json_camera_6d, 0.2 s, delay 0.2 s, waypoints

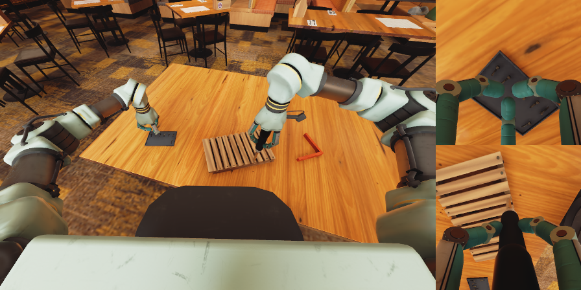R 159 -18 529, -3 60 80, -52 67 -52, 22, tips 0 -17 146, 20 11 147, -16 8 147. L -328 -78 741, -9 50 86, 29 -81 50, 12, tips 0 14 132, 12 -7 133, -12 -7 133. Base. Camera 601, 0 -58 -81
{"right": {"position": [0.159, -0.018, 0.529], "rotation": [0.853, 0.429, -0.297, -0.521, 0.673, -0.525], "gripper": 0.022, "thumb": [0.000, -0.017, 0.146], "index": [0.020, 0.011, 0.147], "middle": [-0.016, 0.008, 0.147]}, "left": {"position": [-0.328, -0.078, 0.741], "rotation": [-0.951, -0.301, 0.070, 0.295, -0.814, 0.500], "gripper": 0.012, "thumb": [0.000, 0.014, 0.132], "index": [0.012, -0.007, 0.133], "middle": [-0.012, -0.007, 0.133]}, "base": [0.000, 0.000, 0.000]}

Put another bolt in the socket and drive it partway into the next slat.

{"right": {"position": [0.159, -0.015, 0.532], "rotation": [0.853, 0.428, -0.297, -0.521, 0.673, -0.525], "gripper": 0.008, "thumb": [0.002, 0.001, 0.136], "index": [-0.009, -0.004, 0.128], "middle": [0.009, -0.003, 0.132]}, "left": {"position": [-0.328, -0.078, 0.741], "rotation": [-0.949, -0.307, 0.072, 0.300, -0.811, 0.502], "gripper": 0.012, "thumb": [0.000, 0.013, 0.133], "index": [0.012, -0.007, 0.132], "middle": [-0.012, -0.007, 0.133]}, "base": [0.000, 0.000, 0.000]}
